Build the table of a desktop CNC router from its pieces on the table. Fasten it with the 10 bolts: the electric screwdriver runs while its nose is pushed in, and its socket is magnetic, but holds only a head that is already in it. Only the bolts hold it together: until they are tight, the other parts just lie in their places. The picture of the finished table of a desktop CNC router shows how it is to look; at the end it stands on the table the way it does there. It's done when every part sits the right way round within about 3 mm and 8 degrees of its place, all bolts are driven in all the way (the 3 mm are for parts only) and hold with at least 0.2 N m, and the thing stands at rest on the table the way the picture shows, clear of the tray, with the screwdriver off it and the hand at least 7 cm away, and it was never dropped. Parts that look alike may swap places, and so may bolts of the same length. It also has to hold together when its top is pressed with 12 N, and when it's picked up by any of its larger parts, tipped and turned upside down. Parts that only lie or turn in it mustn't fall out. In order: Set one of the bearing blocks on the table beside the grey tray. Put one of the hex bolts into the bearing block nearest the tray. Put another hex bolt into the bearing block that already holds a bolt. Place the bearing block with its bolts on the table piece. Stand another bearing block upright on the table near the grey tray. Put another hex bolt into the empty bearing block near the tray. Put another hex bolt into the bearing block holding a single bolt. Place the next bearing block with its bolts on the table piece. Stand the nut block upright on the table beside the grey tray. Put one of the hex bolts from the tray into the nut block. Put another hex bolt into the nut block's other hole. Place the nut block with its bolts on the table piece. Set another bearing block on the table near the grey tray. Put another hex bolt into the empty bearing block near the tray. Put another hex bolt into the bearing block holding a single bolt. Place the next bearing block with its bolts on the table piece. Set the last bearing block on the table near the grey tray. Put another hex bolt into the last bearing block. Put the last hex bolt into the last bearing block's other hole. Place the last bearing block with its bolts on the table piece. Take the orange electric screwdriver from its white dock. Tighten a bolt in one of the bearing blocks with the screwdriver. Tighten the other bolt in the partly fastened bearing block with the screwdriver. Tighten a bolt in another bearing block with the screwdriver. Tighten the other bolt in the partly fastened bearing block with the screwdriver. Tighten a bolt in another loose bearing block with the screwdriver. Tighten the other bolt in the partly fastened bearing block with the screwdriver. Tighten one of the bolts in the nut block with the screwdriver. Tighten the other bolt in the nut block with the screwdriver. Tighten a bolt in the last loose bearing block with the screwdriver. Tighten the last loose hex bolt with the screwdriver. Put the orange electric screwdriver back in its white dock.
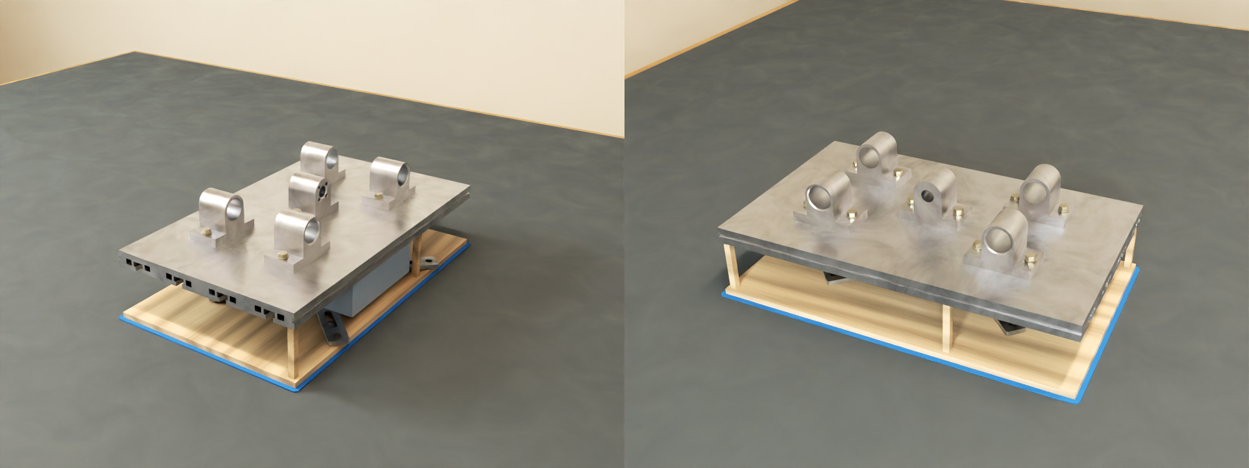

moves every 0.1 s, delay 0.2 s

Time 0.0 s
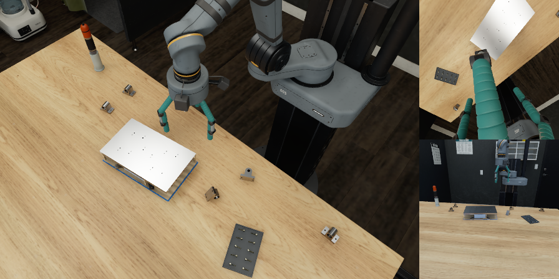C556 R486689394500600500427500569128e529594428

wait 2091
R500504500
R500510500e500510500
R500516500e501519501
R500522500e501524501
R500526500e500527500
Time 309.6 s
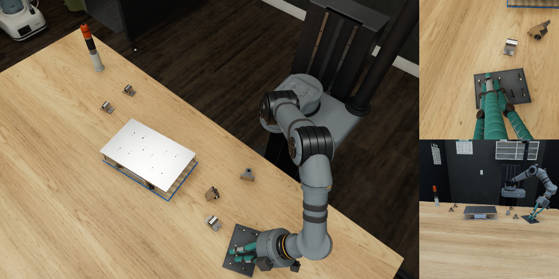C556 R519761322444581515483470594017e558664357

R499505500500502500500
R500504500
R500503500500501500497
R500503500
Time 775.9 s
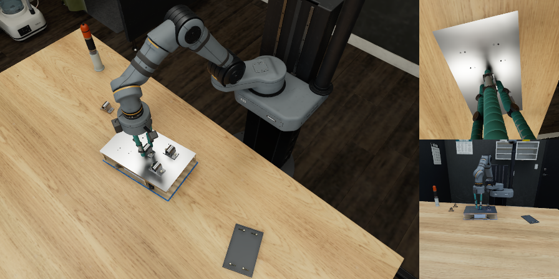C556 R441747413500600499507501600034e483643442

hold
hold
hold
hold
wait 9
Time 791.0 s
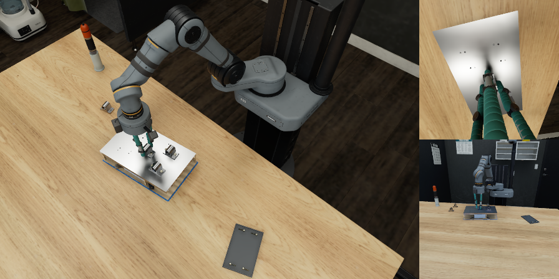C556 R441747413500600499507501600034e483643442

hold
hold
hold
hold
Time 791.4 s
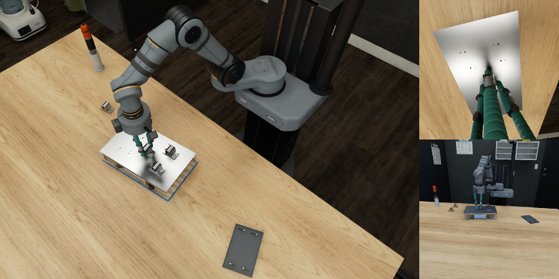C556 R441747413500600499507501600034e483643442

hold
hold
hold
hold
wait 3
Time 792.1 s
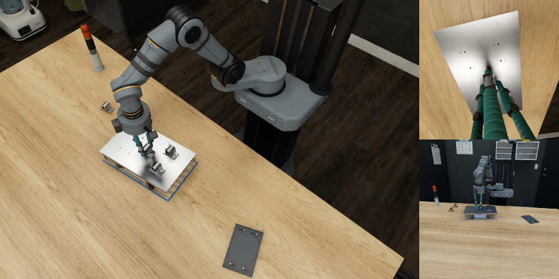C556 R441747413500600499507501600034e483643442

hold
hold
hold
hold
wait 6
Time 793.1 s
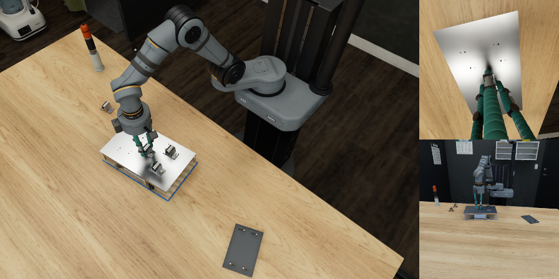C556 R441747413500600499507501600034e483643442

hold
hold
hold
hold
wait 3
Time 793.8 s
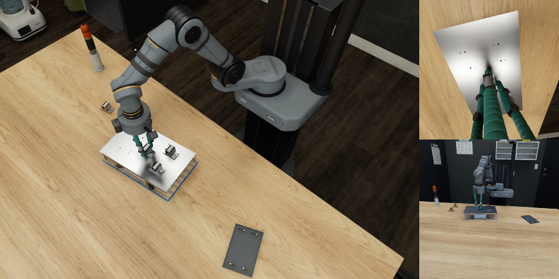C556 R441747413500600499507501600034e483643442

hold
hold
hold
hold
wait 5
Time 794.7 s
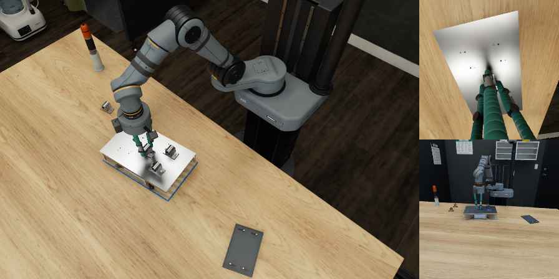C556 R441747413500600499507501600034e483643442

hold
hold
hold
hold
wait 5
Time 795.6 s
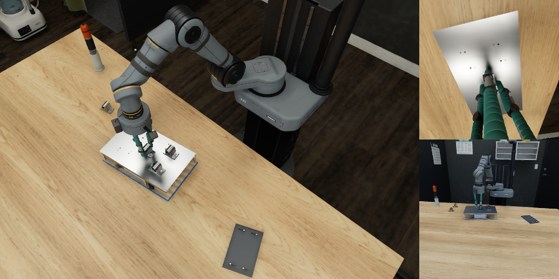C556 R441747413500600499507501600034e483643442

hold
hold
hold
hold
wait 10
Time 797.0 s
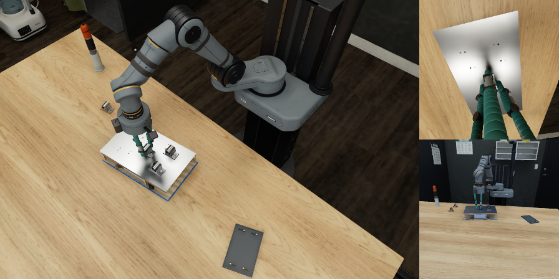C556 R441747413500600499507501600034e483643442

hold
hold
hold
hold
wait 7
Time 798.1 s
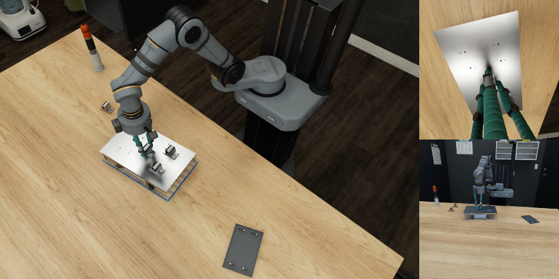C556 R441747413500600499507501600034e483643442

hold
hold
hold
hold
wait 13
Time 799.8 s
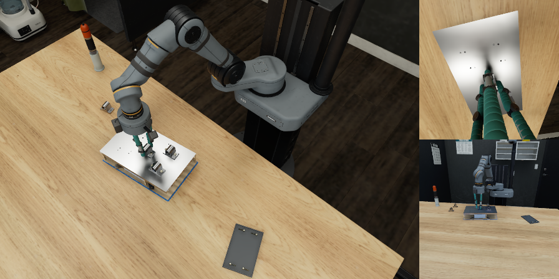C556 R441747413500600499507501600034e483643442

hold
hold
hold
hold
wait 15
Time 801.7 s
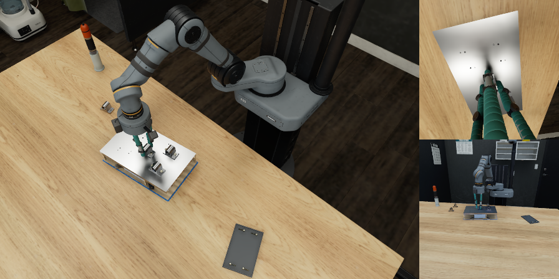C556 R441747413500600499507501600034e483643442

hold
hold
hold
hold
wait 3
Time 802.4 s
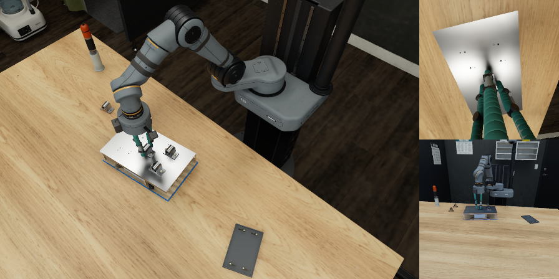C556 R441747413500600499507501600034e483643442

hold
hold
hold
hold
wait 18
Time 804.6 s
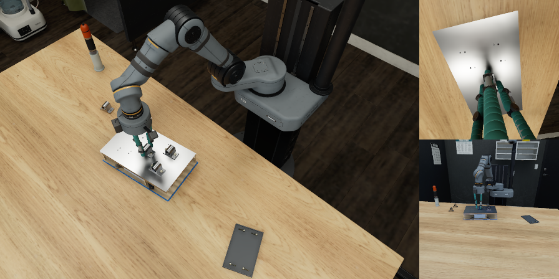C556 R441747413500600499507501600034e483643442

hold
hold
hold
hold
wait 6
